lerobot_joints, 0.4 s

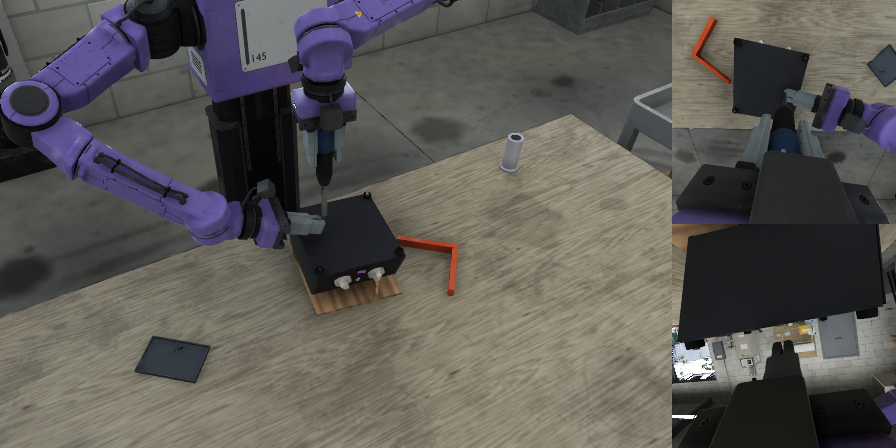R joints 75 66 74 111 -6 -33 83, 451 -95 149, 15 92 -35, -99 16 0, 2. L joints 114 2 79 78 -32 -104 97, 463 -83 317, 0 0 -100, -15 -99 0, 34. Torso joints 766. Base. Camera 1193 -460 919, -64 35 -68, 48 88 1
{"right_j1.pos": 74.6, "right_j2.pos": 65.6, "right_j3.pos": 73.8, "right_j4.pos": 110.9, "right_j5.pos": -6.2, "right_j6.pos": -33.0, "right_j7.pos": 82.8, "right_grip.pos": 2, "left_j1.pos": 114.0, "left_j2.pos": 2.3, "left_j3.pos": 79.4, "left_j4.pos": 78.0, "left_j5.pos": -31.9, "left_j6.pos": -104.3, "left_j7.pos": 96.5, "left_grip.pos": 36, "t1.pos": 766.3, "forward.pos": 0.0, "left.pos": 0.0, "turn_left.pos": 0.0}

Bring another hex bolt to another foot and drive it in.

{"right_j1.pos": 74.6, "right_j2.pos": 65.4, "right_j3.pos": 73.7, "right_j4.pos": 111.0, "right_j5.pos": -6.4, "right_j6.pos": -32.6, "right_j7.pos": 82.8, "right_grip.pos": 3, "left_j1.pos": 115.1, "left_j2.pos": 2.4, "left_j3.pos": 78.3, "left_j4.pos": 78.9, "left_j5.pos": -31.2, "left_j6.pos": -103.0, "left_j7.pos": 100.5, "left_grip.pos": 0, "t1.pos": 766.4, "forward.pos": 0.0, "left.pos": 0.0, "turn_left.pos": 0.0}
